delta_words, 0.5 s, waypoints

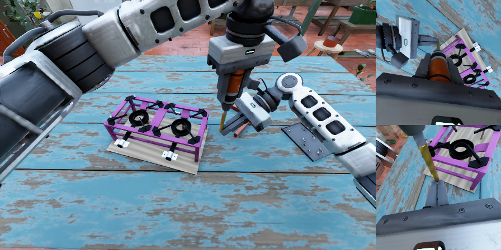R 112 369 288, -77 57 -29, -35 1 94, 2. L 97 224 283, 0 100 0, -93 0 -36, 34. Base. Head 0 50. Camera 465, 0 77 64, 100 0 0

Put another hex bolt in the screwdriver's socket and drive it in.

R down 1 near 1 tipaway 0 open 14 L near 1 tipaway 0 close 10 B500500500
